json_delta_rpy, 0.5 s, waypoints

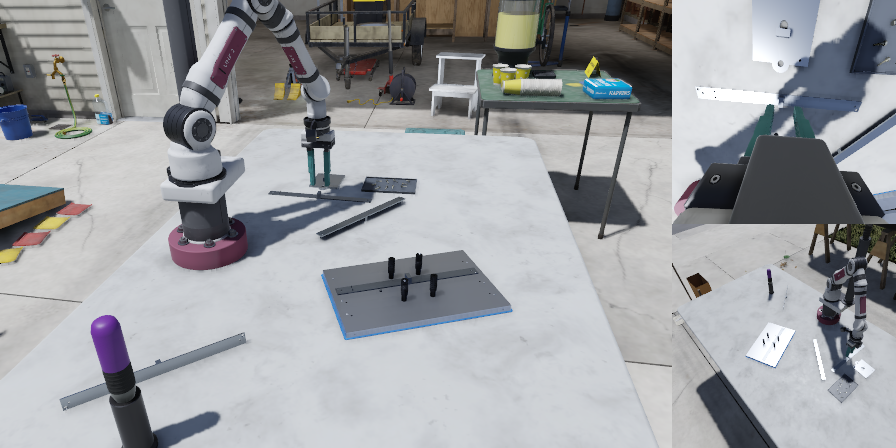R 185 314 809, 0 0 -100, 100 -4 0, 28. Camera 501 -946 1355, -19 87 -46, 98 20 -3

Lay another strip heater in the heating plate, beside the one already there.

{"arm": {"position": {"x": -6.4, "y": 3.5, "z": -2.0}, "rotation": {"roll": 0.1, "pitch": 0.2, "yaw": -0.7}}}
